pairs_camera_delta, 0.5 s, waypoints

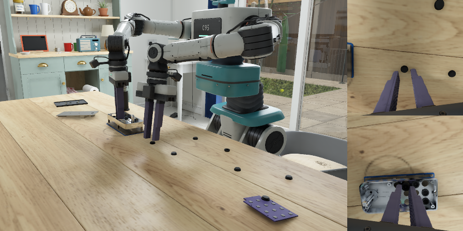R -199 -2 1191, 1 97 25, -36 -24 90, 17. L -70 64 1022, -11 99 12, 78 16 -60, 26. Base. Camera 1112, 0 -97 -26

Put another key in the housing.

R: position x=-1 y=+11 z=+4 grip=-5 | L: position x=-1 y=+14 z=+4 rotation rx=+0.0 ry=+0.0 rz=-0.1 | base forward=+0 left=+0 turn_left=+0.0
